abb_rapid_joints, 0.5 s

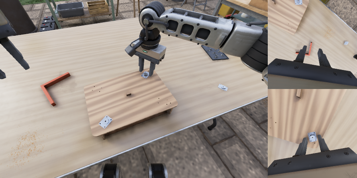R joints 82 18 -84 81 -97 93 -83, 487 -52 88, -2 0 -100, 57 82 -1, 36. L joints 145 69 -125 123 -66 95 -91, 330 290 244, 0 0 -100, -64 76 0, 39. Torso joints 332. Base. Head 0 52. Camera 115 0 438, 62 0 -79, 0 -100 0
T_ROB_R: MoveAbsJ [82.0,18.3,-83.9,80.7,-97.3,92.7,-83.1], vmax, fine, tool0;
T_ROB_R: g_MoveTo 36.2;
T_ROB_L: MoveAbsJ [144.8,69.0,-125.0,122.8,-65.8,95.2,-90.8], vmax, fine, tool0;
T_ROB_L: g_MoveTo 39.2;
Set_torso [332.1];
Set_base [0.0,0.0,0.0];
Set_head [0.0,52.0];

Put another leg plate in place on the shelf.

T_ROB_R: MoveAbsJ [85.0,18.1,-82.1,80.8,-94.9,95.8,-82.8], vmax, fine, tool0;
Set_base [0.0,0.1,0.0];
Set_head [-0.1,52.0];
